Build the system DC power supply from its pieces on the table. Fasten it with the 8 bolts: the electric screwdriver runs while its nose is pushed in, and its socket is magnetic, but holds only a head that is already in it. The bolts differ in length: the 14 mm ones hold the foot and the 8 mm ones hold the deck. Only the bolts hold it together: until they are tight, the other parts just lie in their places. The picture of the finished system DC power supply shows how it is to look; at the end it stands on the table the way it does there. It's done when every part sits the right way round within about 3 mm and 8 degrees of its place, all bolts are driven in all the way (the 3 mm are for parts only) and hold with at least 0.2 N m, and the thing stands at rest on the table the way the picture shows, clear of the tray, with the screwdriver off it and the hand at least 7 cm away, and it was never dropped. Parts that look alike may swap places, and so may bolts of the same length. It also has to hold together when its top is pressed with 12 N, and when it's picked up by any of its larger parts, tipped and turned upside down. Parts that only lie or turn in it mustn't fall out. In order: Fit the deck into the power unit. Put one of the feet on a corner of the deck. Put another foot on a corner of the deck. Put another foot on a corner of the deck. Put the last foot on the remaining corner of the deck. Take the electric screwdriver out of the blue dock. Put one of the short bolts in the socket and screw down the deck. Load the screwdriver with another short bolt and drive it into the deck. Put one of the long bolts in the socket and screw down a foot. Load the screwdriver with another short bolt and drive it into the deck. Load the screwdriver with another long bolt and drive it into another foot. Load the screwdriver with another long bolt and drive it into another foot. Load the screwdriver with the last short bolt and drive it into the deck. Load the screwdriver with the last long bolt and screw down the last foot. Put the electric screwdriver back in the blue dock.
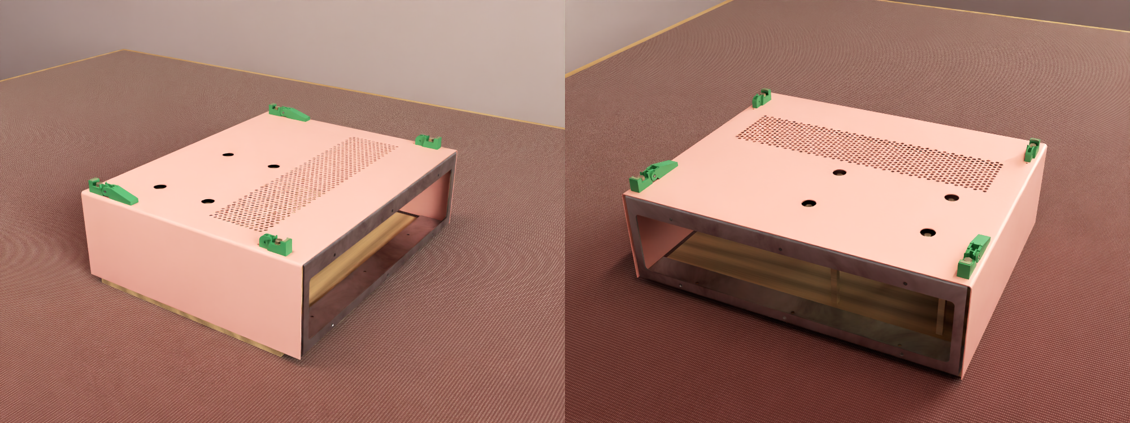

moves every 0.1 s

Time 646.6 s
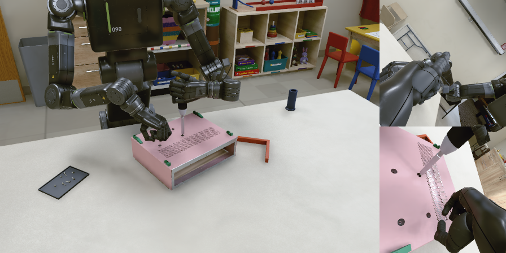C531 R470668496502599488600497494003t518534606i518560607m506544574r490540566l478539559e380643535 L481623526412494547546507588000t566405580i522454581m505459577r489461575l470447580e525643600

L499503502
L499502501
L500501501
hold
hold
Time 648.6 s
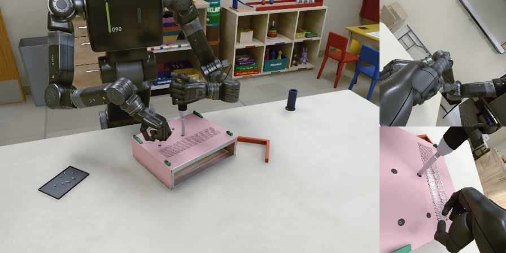C531 R470668496502599488600497494003t518534606i518560607m506544574r490540566l478539559e380643535 L481624526412495547546507588000t566405580i522454580m505460576r489461575l470447580e524643600

L497500499
L499500498
L501499498
L501499500r500500497l500501499
L501499502
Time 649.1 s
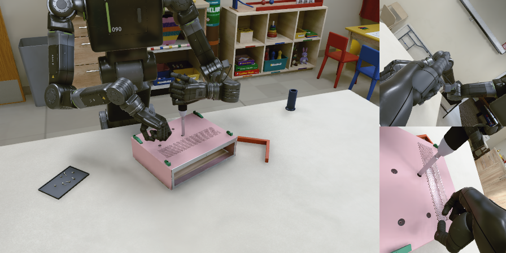C531 R470668496502599488600497494003t518534606i518560607m506544574r490540566l478539559e380643535 L481624526412494547546507588000t566405580i522455580m505460576r489461575l470447579e525643600

L499499503
L497499502
L496499500m500500496l501501499
L497499498
L499499498
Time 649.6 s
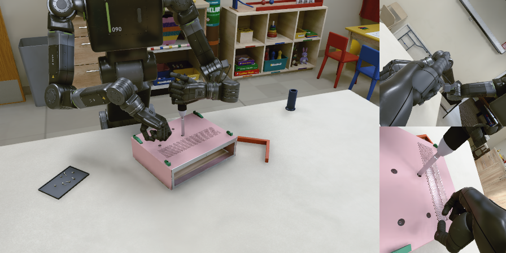C531 R470668496502599488600497494003t518534606i518560607m506544574r490540566l478539559e380643535 L481624526412495547546507588000t566405580i522455580m505460576r489462574l471448579e524643600

L502499498r500500497
L503499501m500500496l500501499
L502499503
L498499504
L496499503
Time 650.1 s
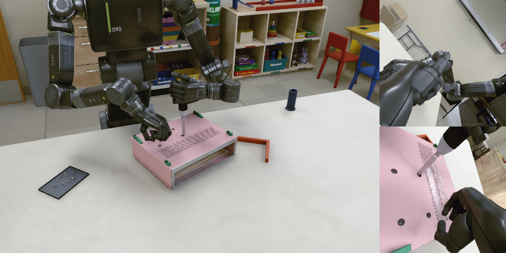C531 R470668496502599488600497494003t518534606i518560607m506544574r490540566l478539559e380643535 L481624526412494547546507588000t566405580i522455580m505461576r489462574l471448579e524643601

L497499500
L499499499m500500496r500500497
hold
hold
L499499500
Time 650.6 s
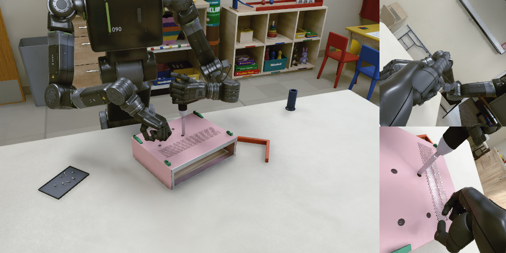C531 R470668496502599488600497494003t518534606i518560607m506544574r490540566l478539559e380643535 L481624526412494547546507588000t566405580i522455580m505461575r489462574l471449579e524643600

Ll500501499
hold
L499498500
L499494501r500500497
L499491501
L499492501m500499496
hold
